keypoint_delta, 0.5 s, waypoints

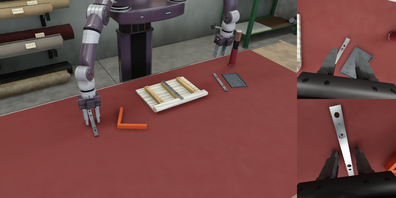R -247 768 908, 7 98 -20, 94 0 35, 40. L 409 639 1342, -7 99 13, 88 0 48, 44. Base. Camera 1543, 1 58 81, 100 -1 0

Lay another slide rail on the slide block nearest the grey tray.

R499492499539500516465500488 L500500500500500500500500500 B500500500
